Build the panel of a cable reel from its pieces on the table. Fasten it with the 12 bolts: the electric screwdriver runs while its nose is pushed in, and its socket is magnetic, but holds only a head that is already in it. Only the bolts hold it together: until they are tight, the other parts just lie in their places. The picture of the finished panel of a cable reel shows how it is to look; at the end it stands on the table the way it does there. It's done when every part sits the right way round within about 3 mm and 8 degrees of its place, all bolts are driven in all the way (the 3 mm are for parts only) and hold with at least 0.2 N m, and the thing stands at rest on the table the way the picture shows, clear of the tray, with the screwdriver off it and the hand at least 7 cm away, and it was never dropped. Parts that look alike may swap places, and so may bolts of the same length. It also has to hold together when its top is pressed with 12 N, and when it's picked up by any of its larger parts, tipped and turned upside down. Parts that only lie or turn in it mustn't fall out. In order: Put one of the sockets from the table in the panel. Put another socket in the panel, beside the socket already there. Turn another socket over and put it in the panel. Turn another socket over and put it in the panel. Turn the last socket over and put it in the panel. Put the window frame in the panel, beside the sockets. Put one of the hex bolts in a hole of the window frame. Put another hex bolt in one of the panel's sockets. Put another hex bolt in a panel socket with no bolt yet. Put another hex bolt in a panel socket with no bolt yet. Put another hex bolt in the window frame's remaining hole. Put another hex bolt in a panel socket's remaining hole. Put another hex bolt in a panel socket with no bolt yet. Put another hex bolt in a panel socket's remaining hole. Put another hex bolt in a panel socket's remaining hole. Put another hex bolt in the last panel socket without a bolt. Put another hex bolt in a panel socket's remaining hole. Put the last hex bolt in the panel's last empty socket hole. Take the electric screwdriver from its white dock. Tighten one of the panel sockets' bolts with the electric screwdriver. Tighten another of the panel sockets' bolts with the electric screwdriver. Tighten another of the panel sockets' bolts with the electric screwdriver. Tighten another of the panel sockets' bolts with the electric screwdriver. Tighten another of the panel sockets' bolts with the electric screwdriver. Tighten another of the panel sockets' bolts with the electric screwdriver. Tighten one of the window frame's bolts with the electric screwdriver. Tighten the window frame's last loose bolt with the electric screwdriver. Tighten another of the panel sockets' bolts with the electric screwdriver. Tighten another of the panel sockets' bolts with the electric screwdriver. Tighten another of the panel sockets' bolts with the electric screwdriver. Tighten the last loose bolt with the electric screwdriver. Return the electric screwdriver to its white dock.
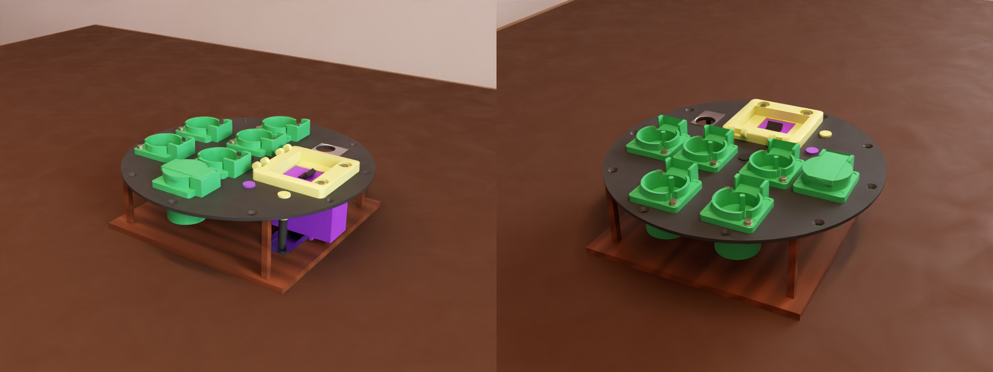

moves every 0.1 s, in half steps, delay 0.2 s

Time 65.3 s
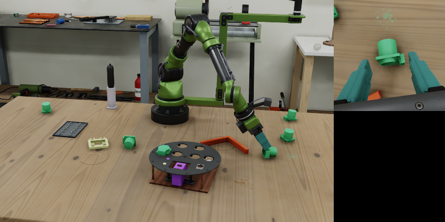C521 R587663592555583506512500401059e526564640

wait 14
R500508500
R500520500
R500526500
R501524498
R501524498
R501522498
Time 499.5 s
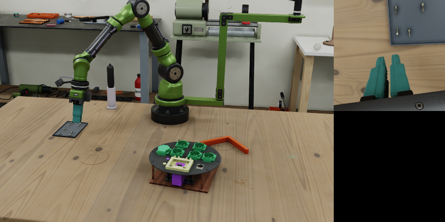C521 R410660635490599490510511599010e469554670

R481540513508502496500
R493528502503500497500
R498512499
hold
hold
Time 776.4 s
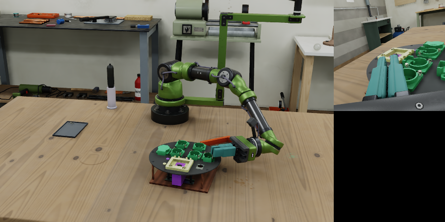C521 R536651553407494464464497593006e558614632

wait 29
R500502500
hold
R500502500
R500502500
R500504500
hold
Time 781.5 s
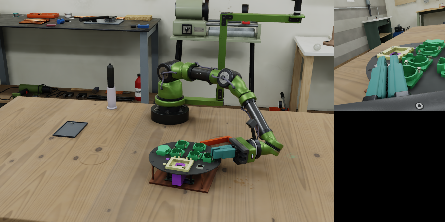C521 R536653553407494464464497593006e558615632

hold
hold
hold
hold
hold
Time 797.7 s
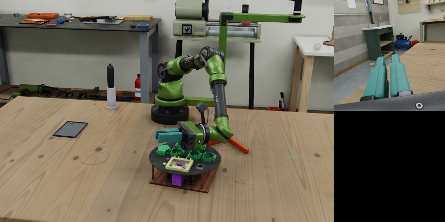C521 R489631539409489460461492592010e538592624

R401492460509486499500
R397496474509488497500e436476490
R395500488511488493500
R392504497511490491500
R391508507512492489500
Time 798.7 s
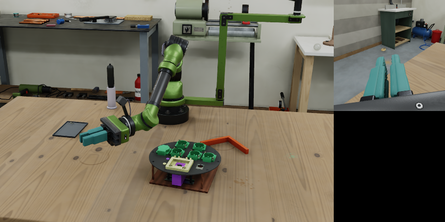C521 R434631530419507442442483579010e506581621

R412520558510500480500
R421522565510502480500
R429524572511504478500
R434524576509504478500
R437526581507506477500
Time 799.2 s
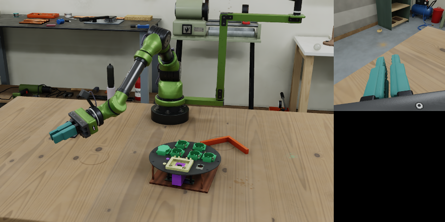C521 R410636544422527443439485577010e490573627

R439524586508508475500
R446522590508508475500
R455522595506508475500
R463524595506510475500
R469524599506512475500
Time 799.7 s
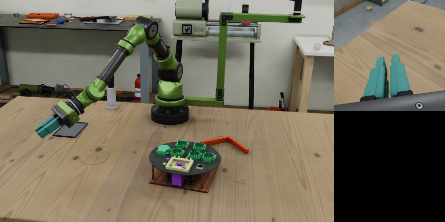C521 R393642567427548451441492580010e478567638

R478524604504512474500
R490524606504514474500
R500522605504514474500
R513520605502514473500
R524520604500514473500
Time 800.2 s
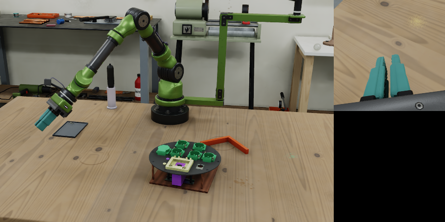C521 R386648594436566461449502586010e471561651

R533520603500516473500
R538518600502518473500
R543514597502518473500
R545512596502520473500e526482525
R543510595504524474500
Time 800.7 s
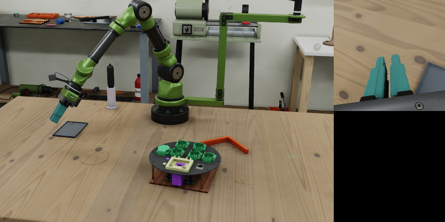C521 R393653622450581470464512592010e474554663

R539512596508528475500
R531516596514530477500
R516522595519530479500
R493530590524530483500
R476536576527524488500e466540428
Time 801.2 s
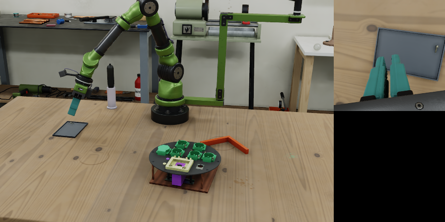C521 R404657648464592484489513599010e480551666

R472542556524516491500
R476544535518508491500
R486538519511504493500
R494528506505502497500
R497514501
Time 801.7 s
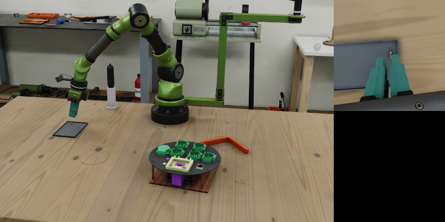C521 R399667666476597509508492599010e471560652

hold
hold
hold
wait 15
R492502499
R483504501
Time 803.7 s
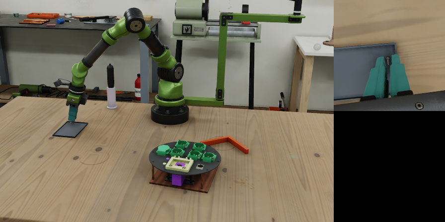C521 R398671667477597512509490599010e468563650

R480506502
R483506501
R487508500
R496510501
R500508500
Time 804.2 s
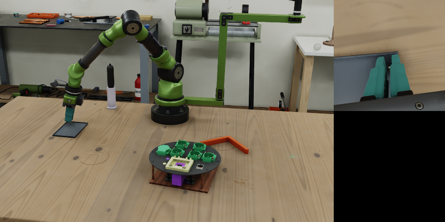C521 R394672667477597512509490599010e465565650

R501506498
hold
hold
R499500497
R500500494
R501500492
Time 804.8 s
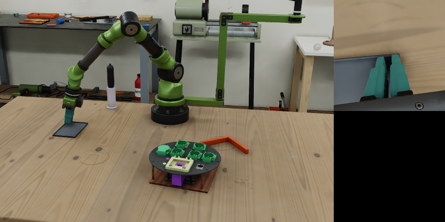C521 R394674667477597512509490599010e464566650

R498500493
R499496496
R503492499
R508490501496500501500
R515492500491500501500
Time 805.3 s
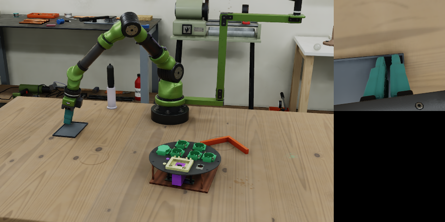C521 R394673666477597512509490599010e465566649

R518496502489500501500
R522498503487500500500
R516498501489500501500
hold
hold
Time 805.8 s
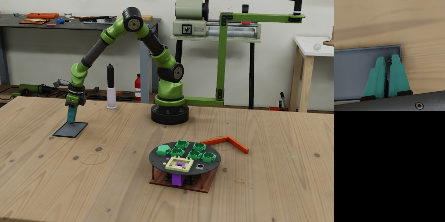C521 R398672666476597504509498600010e467562654

hold
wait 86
R500492500500498500500
R502478501500494500500
R502480501500490500500
R502496501500488500500
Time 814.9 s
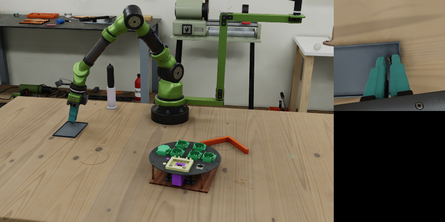C521 R399671666476597502509500600010e467560656

R501510503500490500500
R499518502
R500516500
R500508500
hold
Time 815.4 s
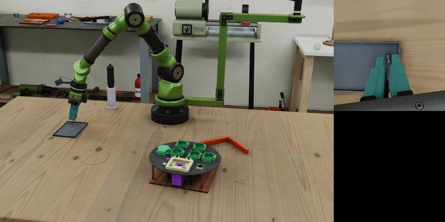C521 R399670666476597500501500600010e467559658

hold
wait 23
R494500498
R486502498500498500500
R480502498
R480504498
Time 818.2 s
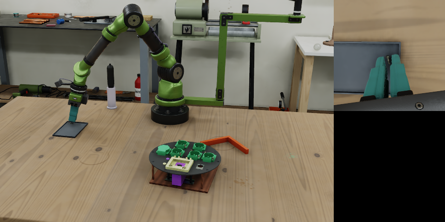C521 R398671666476597500501500600010e466560658

R484506499
R490508499
R494508498
R498508499
R499506502
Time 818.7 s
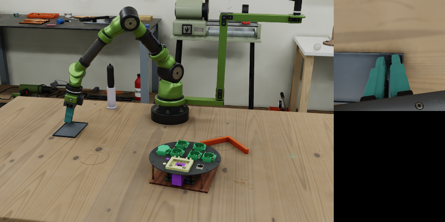C521 R394673666476597500500500600010e463563657

R500504500
R500502500
hold
R502500501500500500497
hold
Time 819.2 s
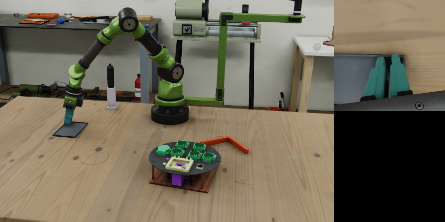C521 R394674666476597500500500600010e462563657

hold
hold
hold
R498500499500500500497
hold
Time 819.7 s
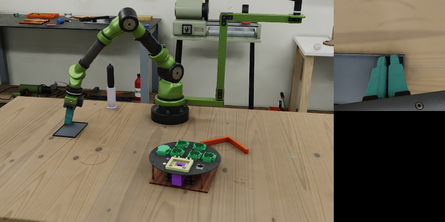C521 R394674666476597500500500600007e462563657

hold
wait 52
R503488499
R505468497497500501500
R511450485492496506500
R520440464488494511500
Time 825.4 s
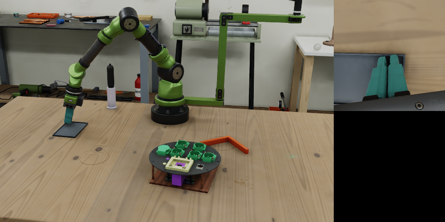C521 R394672665476597500500500600006e463563657

R521444440487488515500
R518456418488484519500
R500470406492482525500
R483480400496484526500
R468482402498486527500
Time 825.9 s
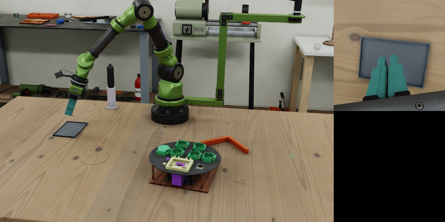C521 R398658650463592487489510599006e476554662

R461482404497486529500
R459484405497488529500
R459484403497490529500
R462484400497490529500
R466484401495492528500
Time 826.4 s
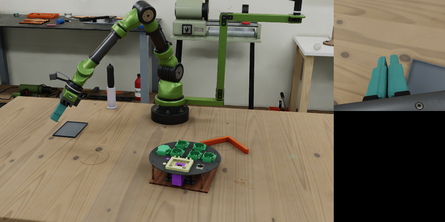C521 R389654624443579479474507596006e477556655

R470484402493492527500
R476482402493492529500e497530457
R489478402492494531500
R503476398492492531500
R512474401490494531500
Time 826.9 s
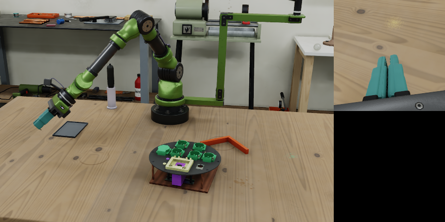C521 R381649597426561470465504594006e476563644

R521474402488494530500
R530474405488494530500
R537474409488494530500
R547472410489496528500
R555472413487496527500
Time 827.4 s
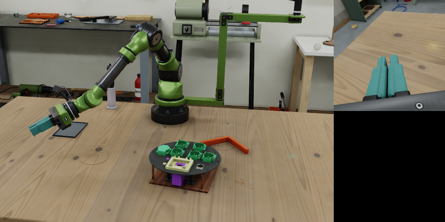C521 R387642570415535461459502591006e483572630

R565474420485496527500
R573474429485498527500
R577474434486500525500
R582478440486500523500
R588480448487502521500
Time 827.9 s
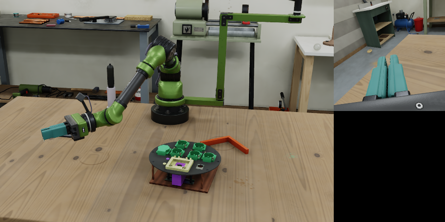C521 R404635549411507456456503590006e496582620

R594482454488502519500e550530487
R599484464487504515500
R602484476488506513500
R603488486491506510500
R602492495491508508500
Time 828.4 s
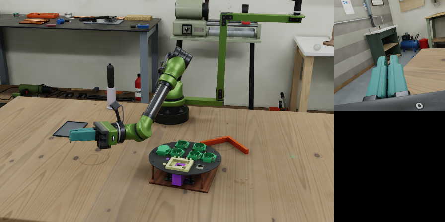C521 R430630537410487459458506590006e510591616

R601498505492510504500
R601500513493510502500
R600502523496510501500
R597506531497512497500
R592508542499514496500
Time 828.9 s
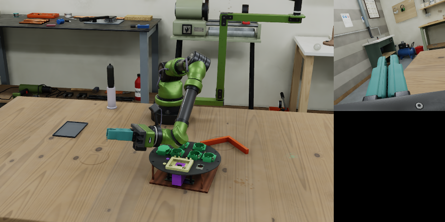C521 R457628538408480467464511593006e526595617

R586510552502514494500e542488526
R582514559502514492500
R579518563504514493500
R576520564506514494500
R576520564507514492500
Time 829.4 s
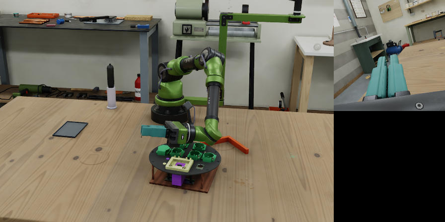C521 R482631551404485478476512596006e539593624

R578520565507514492500
R580520565506512494500
R584520560506510494500e531498529
R587522551504506493500e517496518
R590522533504498493500e508502507
